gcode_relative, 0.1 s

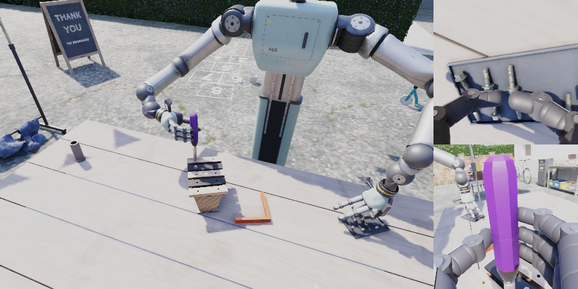R 498 -260 262, 33 94 -1, 94 -33 0, 21, tips 0 -21 144, 23 18 146, 0 18 146, -23 18 146. L 475 411 24, 4 -13 -99, -31 94 -14, 5, tips 0 12 129, 23 -102 129, 0 -10 131, -23 -103 129. Base. Camera 1213 66 807, -75 -24 -61, -33 94 3

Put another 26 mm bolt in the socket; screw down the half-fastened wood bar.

T1 G91 G1 X0.2 Y0.1 Z0.9 A0.0 B0.0 C0.0 S5.9
T2 G91 G1 X-1.4 Y-0.5 Z-0.5 A0.0 B0.0 C0.0 S4.6
